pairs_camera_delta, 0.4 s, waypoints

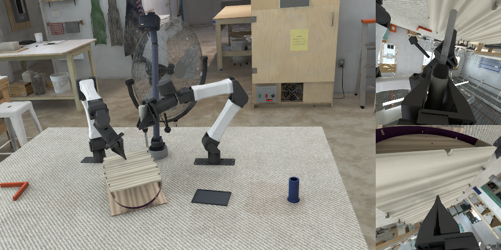R -279 145 1630, 62 78 -2, 73 -57 38, 0. L -213 8 1646, -86 45 -22, 39 32 -87, 29. Camera 852, -8 -92 -37

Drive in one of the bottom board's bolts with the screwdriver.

R: position x=+0 y=+0 z=+0 rotation rx=+0.0 ry=+0.1 rz=+0.0 | L: position x=+1 y=+7 z=+6 rotation rx=+0.1 ry=+0.5 rz=+0.0 grip=-10
